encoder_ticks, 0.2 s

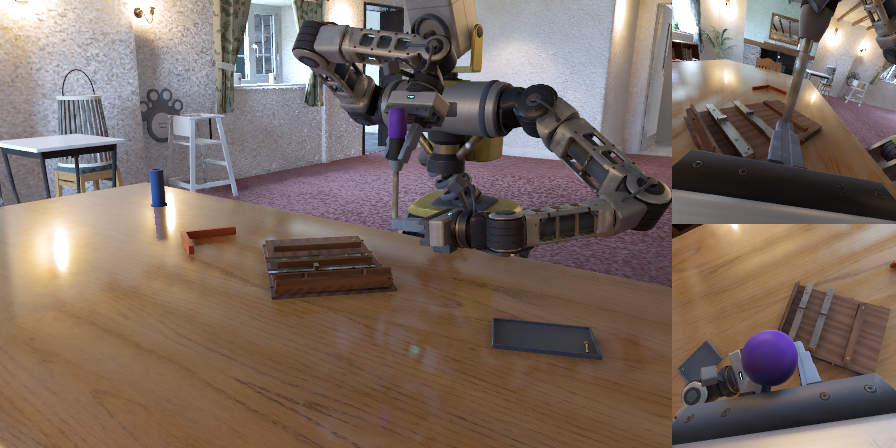R joints 119 -4 -93 96 88 -93 109, 401 82 1000, 51 -10 -85, -19 -98 0, 29. L joints 32 55 -49 102 145 -53 90, 401 91 869, 0 -100 -9, -100 0 0, 0. Torso joints 312. Base. Camera 1312 636 1151, -77 -59 -26, -61 79 0
3397,2007,987,3140,3050,988,3291,29,2417,2669,1491,3209,3698,1445,3069,0,312,0,0,2048

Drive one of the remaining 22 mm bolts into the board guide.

3394,2008,983,3145,3046,992,3297,0,2413,2667,1493,3207,3701,1443,3063,0,312,0,0,2048
